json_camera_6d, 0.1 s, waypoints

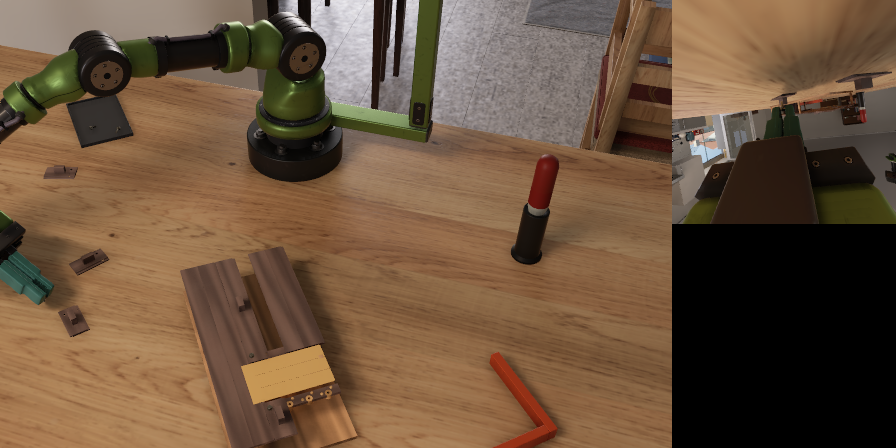R -421 95 1104, 77 64 5, 46 -60 65, 6. Camera 856, 1 -74 -68
{"arm": {"position": [-0.421, 0.095, 1.104], "rotation": [-0.447, 0.478, 0.756, 0.460, -0.602, 0.653], "gripper": 0.006}}

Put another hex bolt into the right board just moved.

{"arm": {"position": [-0.417, 0.097, 1.103], "rotation": [-0.448, 0.478, 0.756, 0.460, -0.602, 0.653], "gripper": 0.000}}
